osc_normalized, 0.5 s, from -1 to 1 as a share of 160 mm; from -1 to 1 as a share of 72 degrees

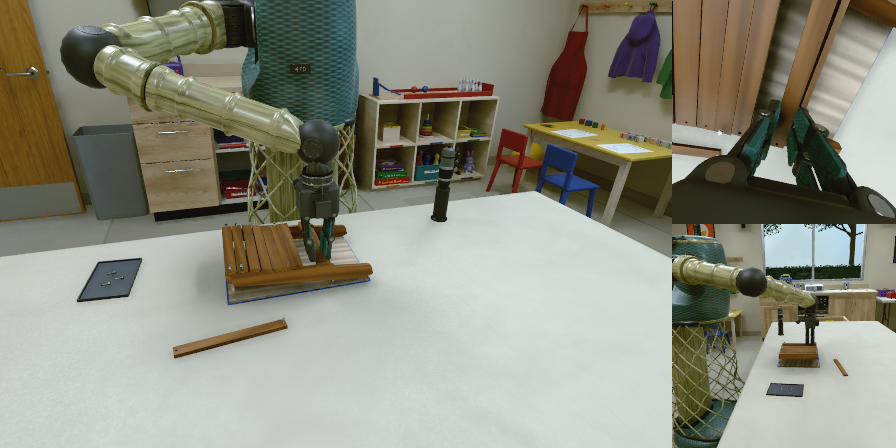R 702 31 79, -1 0 -100, -21 98 1, 20. Base. Camera 1463 4 517, -89 8 -45, 8 100 2

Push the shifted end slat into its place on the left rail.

[0.000, 0.000, 0.000, 0.000, 0.000, 0.000, 1.00, 0.000, 0.000, 0.000]
